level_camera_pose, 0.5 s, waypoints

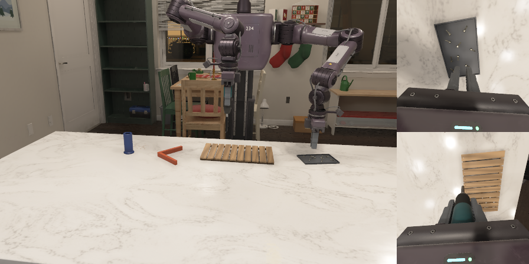R 116 251 1211, 0 100 0, 16 0 99, 33. L 486 444 1234, 0 100 0, -17 0 -99, 13. Base. Camera 1273, 0 30 95, 100 0 0
R529563553500600500516500599033 L622611559500600500483500401013 B500500500

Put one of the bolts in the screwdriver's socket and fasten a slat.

R529563553500600500516500599000 L617616553500600500565500424012
